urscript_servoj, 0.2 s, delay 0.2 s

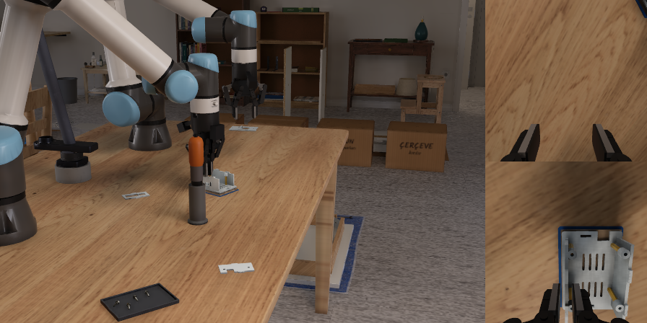R joints 35 16 115 133 91 -120, 411 -19 72, 1 0 -100, 43 90 0, 11. L joints 4 -8 124 116 90 -56, 445 257 172, 1 0 -100, -86 -50 -1, 50. Camera 911 -1527 524, -25 93 -27, 97 26 0
servoj([0.6040, 0.2865, 2.0106, 2.3131, 1.5835, -2.0928]) # right
rq_move(222) # right
servoj([0.0760, -0.1309, 2.1590, 2.0287, 1.5662, -0.9690]) # left
rq_move(106) # left

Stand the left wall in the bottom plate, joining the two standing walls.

servoj([0.5734, 0.2193, 1.9613, 2.1948, 1.5822, -2.0099]) # right
servoj([0.0766, -0.1307, 2.1586, 2.0284, 1.5672, -0.9688]) # left
